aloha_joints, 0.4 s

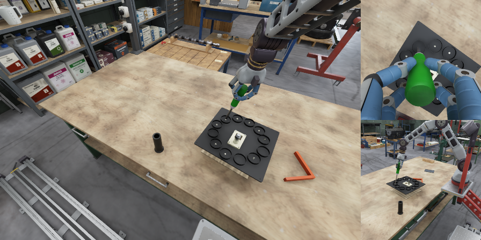R joints -24 32 97 3 41 82, 807 263 281, 14 10 -98, 50 -87 -2, 11, tips 21 -14 144, 18 13 144, -18 4 141, -18 -5 142. Torso joints 475. Base. Head 30 48. Camera 247 229 684, 58 33 -74, 50 -87 0
[-0.426, 0.555, 1.697, 0.048, 0.720, 1.438, 0.09, 0.021, -0.014, 0.144, 0.018, 0.013, 0.144, -0.018, 0.004, 0.141, -0.018, -0.005, 0.142, 0.475, 0.000, 0.000, 0.000, 0.518, 0.838]

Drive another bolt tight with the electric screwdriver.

[-0.424, 0.556, 1.700, 0.049, 0.715, 1.435, 0.00, 0.018, 0.012, 0.129, 0.018, -0.026, 0.118, -0.018, -0.025, 0.120, -0.018, 0.025, 0.119, 0.475, 0.000, 0.000, 0.000, 0.518, 0.838]
